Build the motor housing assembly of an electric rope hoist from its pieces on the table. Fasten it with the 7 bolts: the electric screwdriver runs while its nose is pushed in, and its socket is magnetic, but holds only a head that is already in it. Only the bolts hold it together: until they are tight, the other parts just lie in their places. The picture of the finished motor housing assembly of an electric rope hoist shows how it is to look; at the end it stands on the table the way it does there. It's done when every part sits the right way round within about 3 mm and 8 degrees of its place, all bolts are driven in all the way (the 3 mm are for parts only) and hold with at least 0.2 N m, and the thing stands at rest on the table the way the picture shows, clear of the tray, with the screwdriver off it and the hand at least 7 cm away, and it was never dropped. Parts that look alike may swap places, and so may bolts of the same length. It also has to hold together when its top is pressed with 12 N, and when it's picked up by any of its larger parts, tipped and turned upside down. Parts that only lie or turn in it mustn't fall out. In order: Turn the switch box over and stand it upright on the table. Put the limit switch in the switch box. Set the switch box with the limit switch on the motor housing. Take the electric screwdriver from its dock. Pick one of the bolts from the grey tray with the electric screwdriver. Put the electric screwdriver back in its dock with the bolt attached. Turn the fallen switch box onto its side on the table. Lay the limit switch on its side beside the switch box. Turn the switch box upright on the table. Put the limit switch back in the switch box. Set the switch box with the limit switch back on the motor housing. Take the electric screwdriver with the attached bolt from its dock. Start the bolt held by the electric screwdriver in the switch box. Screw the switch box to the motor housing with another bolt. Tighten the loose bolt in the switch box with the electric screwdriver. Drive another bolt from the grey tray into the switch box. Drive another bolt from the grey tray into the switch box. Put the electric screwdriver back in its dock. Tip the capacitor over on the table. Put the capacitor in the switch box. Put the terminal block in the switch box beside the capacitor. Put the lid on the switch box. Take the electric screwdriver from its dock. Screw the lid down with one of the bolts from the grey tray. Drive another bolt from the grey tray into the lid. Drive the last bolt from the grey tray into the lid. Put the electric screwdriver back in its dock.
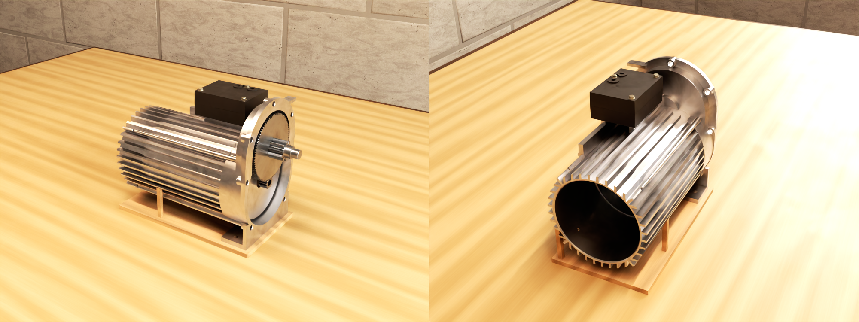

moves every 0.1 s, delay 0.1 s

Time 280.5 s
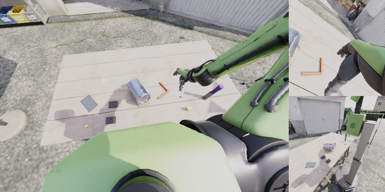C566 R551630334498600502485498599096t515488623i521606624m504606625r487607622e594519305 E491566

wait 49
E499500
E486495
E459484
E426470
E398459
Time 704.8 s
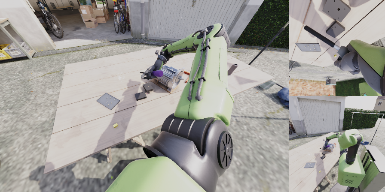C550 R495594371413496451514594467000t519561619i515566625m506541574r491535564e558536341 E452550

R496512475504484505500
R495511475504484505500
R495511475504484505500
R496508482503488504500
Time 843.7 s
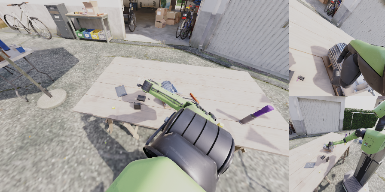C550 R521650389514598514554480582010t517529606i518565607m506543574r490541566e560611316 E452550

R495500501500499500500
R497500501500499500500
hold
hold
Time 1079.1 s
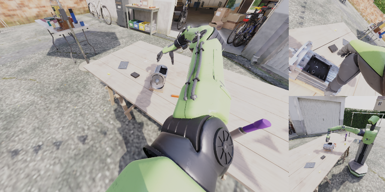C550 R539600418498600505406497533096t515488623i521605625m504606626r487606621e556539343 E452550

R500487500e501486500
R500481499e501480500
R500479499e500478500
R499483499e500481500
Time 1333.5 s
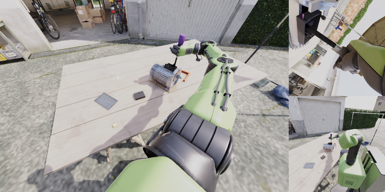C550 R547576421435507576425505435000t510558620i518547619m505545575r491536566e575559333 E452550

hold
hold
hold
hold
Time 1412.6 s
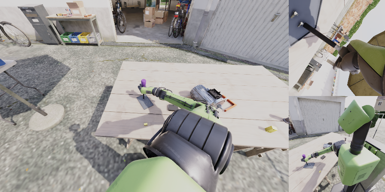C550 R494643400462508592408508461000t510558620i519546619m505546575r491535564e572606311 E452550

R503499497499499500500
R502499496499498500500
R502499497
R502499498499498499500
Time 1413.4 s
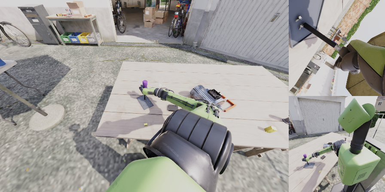C550 R496644398458508590410508457000t510558620i519546619m505546575r491535564e574604311 E452550

R503500499
R503499499499499500500
R503499499
R504499499500499500500
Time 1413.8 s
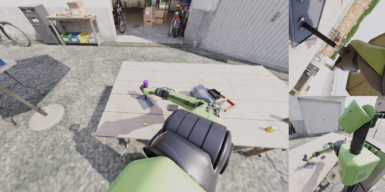C550 R497644398456508589411508455000t510558620i519546619m505546575r491535564e575602311 E452550

R503499500
R503499501
R503499501
R503499501
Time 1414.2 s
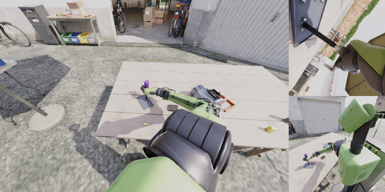C550 R498644398455508589411508454000t510558620i519546619m505546575r491535564e575602311 E452550

R503499501
R503499502t513527483
R503499502
R502499502
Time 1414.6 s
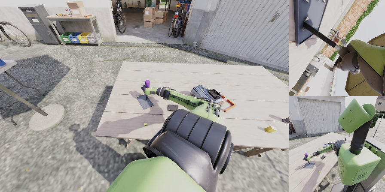C550 R500645399455508589411508454000t510558620i519546619m505546575r491535564e575602312 E452550

hold
R500499499
R500499498
R499497498499499500500
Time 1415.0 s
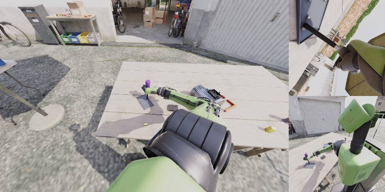C550 R500645400455508589411508454000t510559620i519546619m505546575r491535564e575602312 E452550

R499494498499498500500
R498493500
R495494503500501500500
R494496504500503500500
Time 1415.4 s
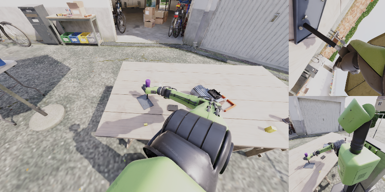C550 R500643399453508588412507452000t510559620i519546619m505546575r491535564e576600313 E452550

R496498502
hold
hold
hold
hold
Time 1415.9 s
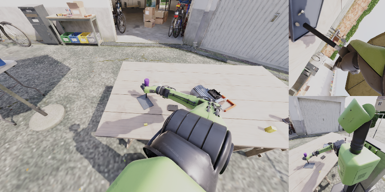C550 R498642401455508589411507455000t510559620i519546619m505546575r491535564e575601313 E452550

hold
hold
hold
R500499500
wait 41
R501500500
R505500502
R507501504
R505501503499501499500
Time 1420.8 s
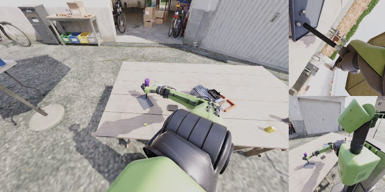C550 R499642401455508589411507455000t510559620i519546619m505546575r491535564e575601313 E452550

hold
hold
hold
hold
hold
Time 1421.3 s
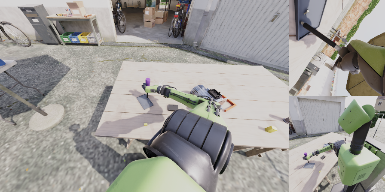C550 R501642402456508589411508455000t510559620i519546619m505546575r491535564e575600313 E452550

hold
R500499499
hold
hold
R500499499500500501500
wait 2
R500498499
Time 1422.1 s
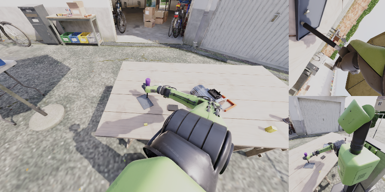C550 R501642402456508589411507455000t510559620i519546619m505546575r491535564e575601313 E452550

hold
hold
hold
R500499500499500499500
hold
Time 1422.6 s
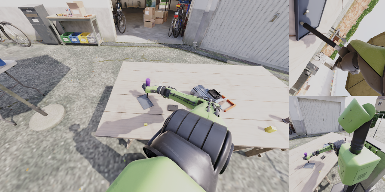C550 R501643402456508589411507455000t510559620i519546619m505546575r491535564e574601313 E452550

hold
hold
Ri502489494
hold
hold
Ri502490495
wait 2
R500501500
R500502500499501500500
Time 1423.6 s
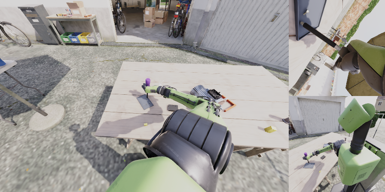C550 R501643402456508590411508456000t510558620i518546619m505546575r491535564e575601313 E452550

R500502500
R500501499500501500500
hold
hold
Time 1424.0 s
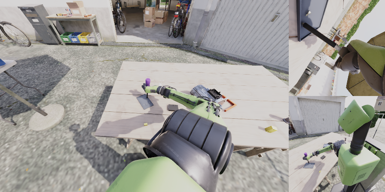C550 R501643402457508590410507456000t510558620i519546619m505546575r491535564e574601313 E452550

hold
hold
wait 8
R495499499500502500500
R490499498500503500500
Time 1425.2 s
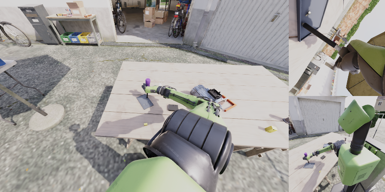C550 R501643402457508590410507456000t510558620i519546619m505546575r491535564e574601313 E452550

R488499498500503500500
R488500499500503500500
R488500499500503500500
R488500499499503500500
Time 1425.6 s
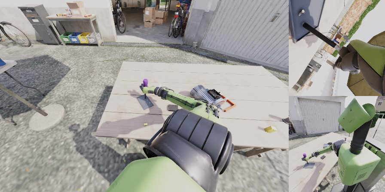C550 R496644402461508592408508461000t510558620i519546619m505546575r491535564e572605312 E452550

R488500499499504500500
R487499500500504500500
R488499499501504500500
R488499499500504500500
